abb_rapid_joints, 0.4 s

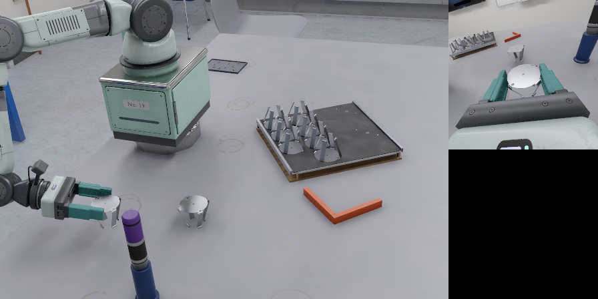R joints 125 80 24 88 32 75 28, 59 -431 86, 93 30 -21, 30 -95 0, 64. Camera 714 -1230 812, -34 78 -52, 93 36 -7
MoveAbsJ [125.4,79.6,24.3,87.8,31.9,74.5,27.8], vmax, fine, tool0;
g_MoveTo 64.4;

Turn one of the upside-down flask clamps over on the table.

MoveAbsJ [124.8,77.0,23.6,90.4,32.1,70.5,27.8], vmax, fine, tool0;
g_MoveTo 61.7;
